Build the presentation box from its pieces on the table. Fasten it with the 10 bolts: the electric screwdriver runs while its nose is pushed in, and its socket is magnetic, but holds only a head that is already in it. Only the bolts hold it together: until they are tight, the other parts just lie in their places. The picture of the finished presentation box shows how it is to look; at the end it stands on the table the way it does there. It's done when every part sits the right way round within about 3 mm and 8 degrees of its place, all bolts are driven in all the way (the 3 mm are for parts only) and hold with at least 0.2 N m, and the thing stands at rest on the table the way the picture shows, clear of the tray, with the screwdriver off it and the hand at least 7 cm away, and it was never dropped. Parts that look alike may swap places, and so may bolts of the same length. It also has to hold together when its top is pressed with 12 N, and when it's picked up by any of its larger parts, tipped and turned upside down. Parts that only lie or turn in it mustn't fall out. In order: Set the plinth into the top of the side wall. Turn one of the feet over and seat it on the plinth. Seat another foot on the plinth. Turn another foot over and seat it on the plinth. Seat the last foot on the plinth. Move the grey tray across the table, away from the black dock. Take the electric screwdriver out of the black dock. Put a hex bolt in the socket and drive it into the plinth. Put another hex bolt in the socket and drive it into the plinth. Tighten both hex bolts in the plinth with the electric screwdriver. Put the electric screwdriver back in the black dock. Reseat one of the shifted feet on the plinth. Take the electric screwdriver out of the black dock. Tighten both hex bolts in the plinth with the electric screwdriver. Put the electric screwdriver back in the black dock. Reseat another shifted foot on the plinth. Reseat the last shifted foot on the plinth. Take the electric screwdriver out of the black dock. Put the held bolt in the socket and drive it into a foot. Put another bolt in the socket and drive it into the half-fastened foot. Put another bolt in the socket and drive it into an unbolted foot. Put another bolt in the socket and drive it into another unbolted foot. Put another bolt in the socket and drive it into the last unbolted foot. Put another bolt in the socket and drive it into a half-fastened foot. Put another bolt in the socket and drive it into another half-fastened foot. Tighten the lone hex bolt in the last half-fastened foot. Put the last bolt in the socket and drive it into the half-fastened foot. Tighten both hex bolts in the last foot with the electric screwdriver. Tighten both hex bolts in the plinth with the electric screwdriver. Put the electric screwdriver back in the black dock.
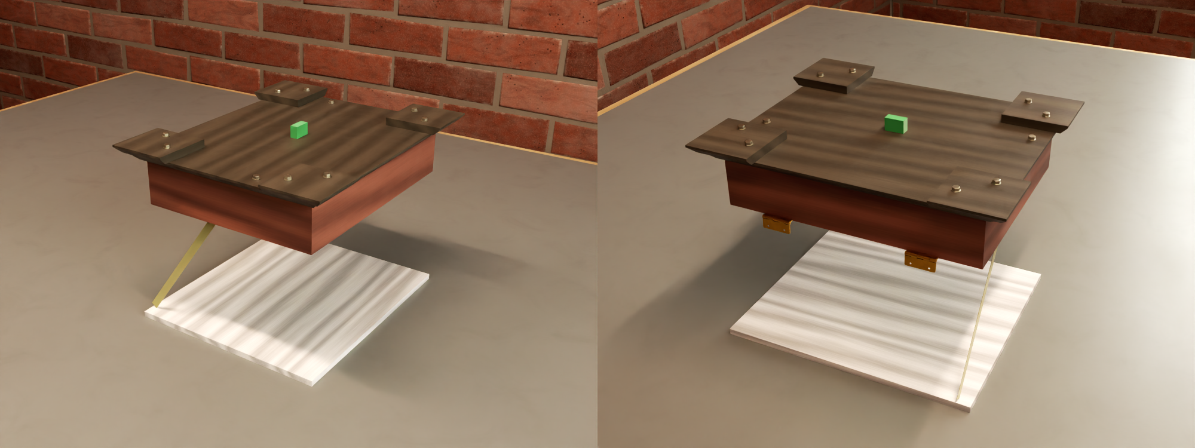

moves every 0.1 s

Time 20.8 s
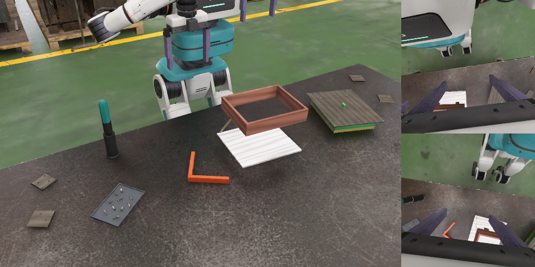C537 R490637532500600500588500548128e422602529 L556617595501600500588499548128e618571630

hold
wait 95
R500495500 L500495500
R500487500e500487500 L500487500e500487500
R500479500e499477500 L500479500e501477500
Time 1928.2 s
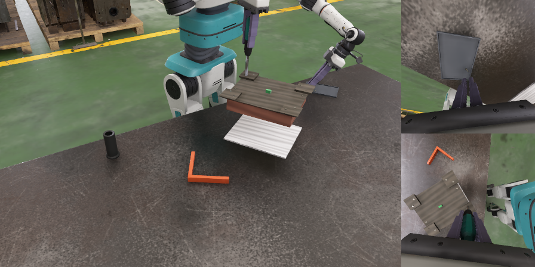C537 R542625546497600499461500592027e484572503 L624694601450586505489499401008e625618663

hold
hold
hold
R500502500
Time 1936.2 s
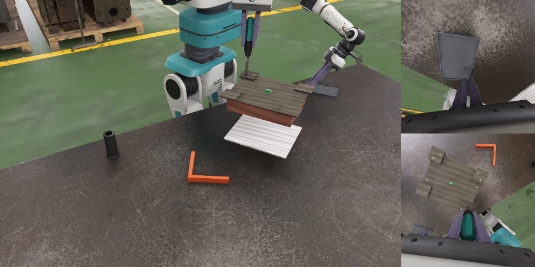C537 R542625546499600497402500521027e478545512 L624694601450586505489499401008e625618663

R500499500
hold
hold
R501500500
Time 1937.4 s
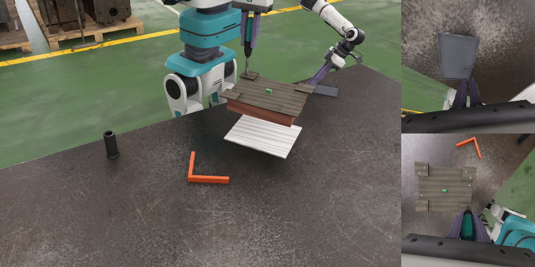C537 R542625546499600497416501554027e478543514 L624694601450586505489499401008e625618663

R501500500
hold
hold
R500500500
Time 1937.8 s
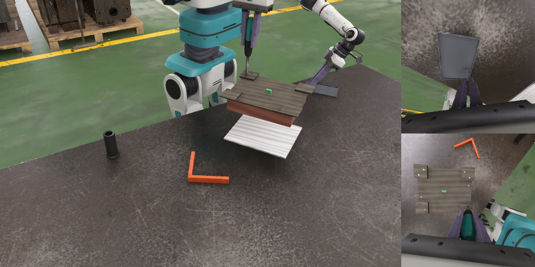C537 R542625546498600497417500556027e478543514 L624694601450586505489499401008e625618663

hold
hold
R501500499501500500500
R500500500
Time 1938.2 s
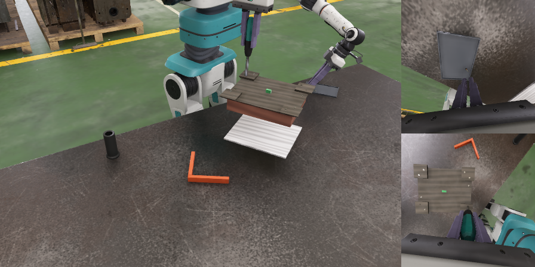C537 R542625546498600497417500556027e478543514 L624694601450586505489499401008e625618663

hold
hold
hold
hold
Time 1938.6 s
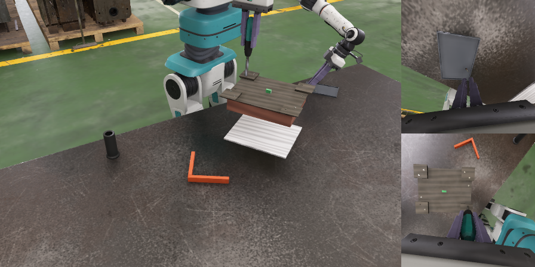C537 R542625546498600497417500556027e478543514 L624694601450586505489499401008e625618663

R501501500
R500502500
R500502499
Re498498501
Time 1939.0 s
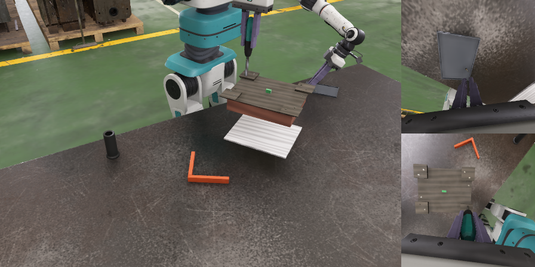C537 R542625546498600498417500556027e478543514 L624694601450586505489499401008e625618663

hold
hold
hold
hold
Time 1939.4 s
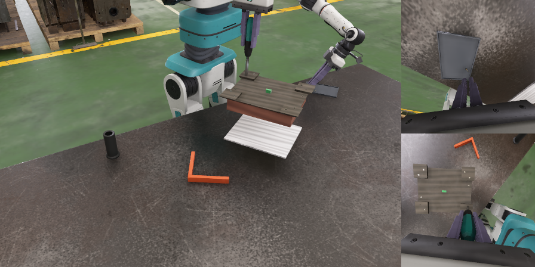C537 R542625546498600498417500556027e478542514 L624694601450586505489499401008e625618663

hold
hold
hold
hold
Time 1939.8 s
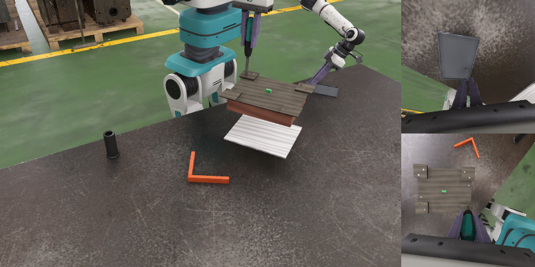C537 R542625546498600498417500556027e478542514 L624694601450586505489499401008e625618663

hold
R500502499500487500500
R501502499500466500500
R501502500500453500500
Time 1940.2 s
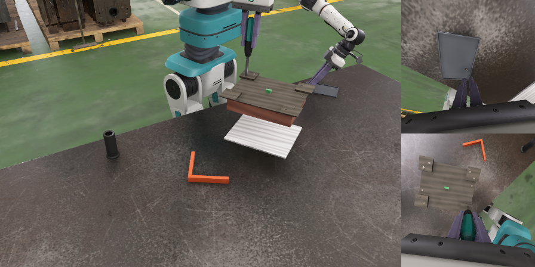C537 R542625546498600498406499534027e478544513 L624694601450586505489499401008e625618663

R500502500500449499500
R500502500500448499500e497511494
R501502501500449500500
R501502501500449500500
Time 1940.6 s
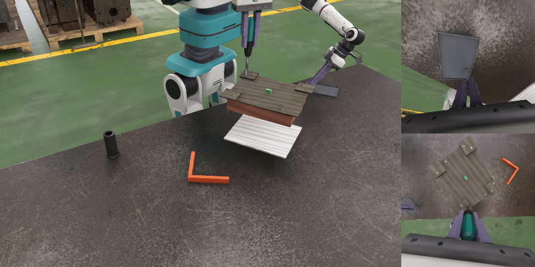C537 R542625546501600497409499459027e478549510 L624694601450586505489499401008e625618663

R500502501500449500500
R499502500501449500500e497511494
R499502500501449500500
R499502501500449500500
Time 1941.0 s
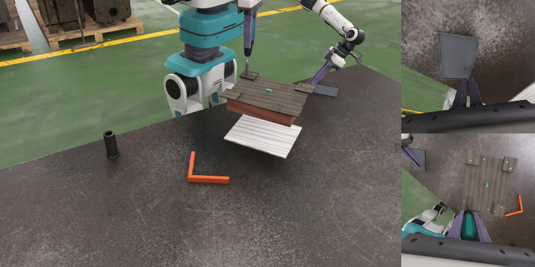C537 R543625546503600499463500407027e477554508 L624694601450586505489499401008e625618663

R500503501500448500500
R500502500500448501500e501510496
R500502500500449501500
R499502500500449500500
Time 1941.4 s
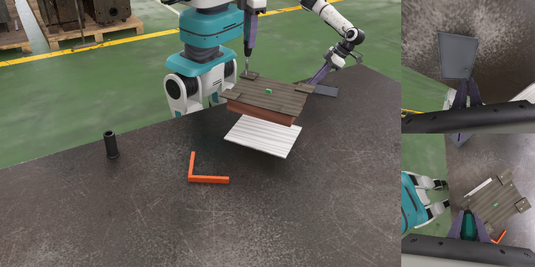C537 R543625546502600501539500408027e478558506 L624694601450586505489499401008e625618663

R498502500500449500500e500509497
R498502500500449500500
R499502501500449500500
R499502500500462501500
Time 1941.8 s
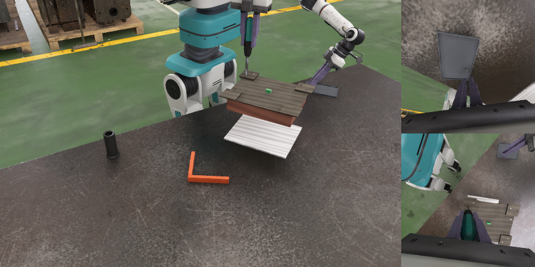C537 R543625547502600502592499462027e478562505 L624694601450586505489499401008e626618663

R499502500500483500500
R499502500500496500500
hold
hold
